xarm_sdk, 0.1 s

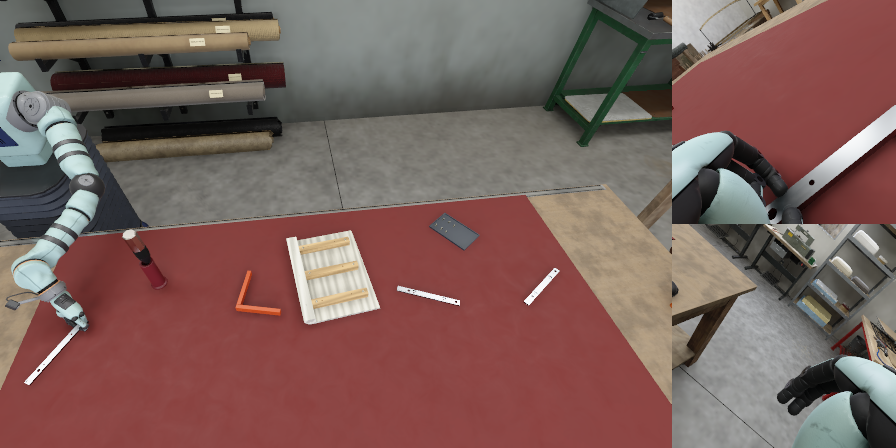R 642 -444 297, 6 11 -99, 100 0 6, 58, tips 12 4 104, 18 75 105, 3 74 105. L 694 371 -3, 20 -6 -98, -45 -89 -4, 5, tips 15 -27 90, 15 -52 91, 5 -38 53. Base. Camera 1239 1033 981, -66 8 -75, 11 99 1
right.set_servo_cartesian([642.1, -444.1, 297.4, 176.7, -6.3, 90.4])
right.set_gripper_position(611)
right.move_thumb(12.4, 3.9, 104.3)
right.move_index(17.9, 74.5, 105.2)
right.move_middle(3.3, 74.3, 105.0)
left.set_servo_cartesian([694.4, 370.9, -2.6, -177.8, -11.8, -27.4])
left.set_gripper_position(55)
left.move_thumb(14.6, -26.9, 90.0)
left.move_index(14.9, -51.8, 90.9)
left.move_middle(5.2, -37.6, 52.6)
base.move(0.0, 0.0, 0.0)

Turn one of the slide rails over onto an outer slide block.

right.set_servo_cartesian([642.5, -444.1, 297.2, 176.7, -6.3, 90.4])
right.set_gripper_position(613)
right.move_thumb(12.4, 3.7, 104.3)
right.move_index(17.5, 75.0, 105.0)
right.move_middle(3.5, 74.9, 105.0)
left.set_servo_cartesian([694.0, 371.0, -1.4, -178.1, -11.1, -27.3])
left.set_gripper_position(0)
left.move_thumb(14.8, -33.8, 87.5)
left.move_index(16.1, -45.0, 88.5)
left.move_middle(5.2, -37.7, 52.5)
base.move(0.0, -0.2, 0.0)
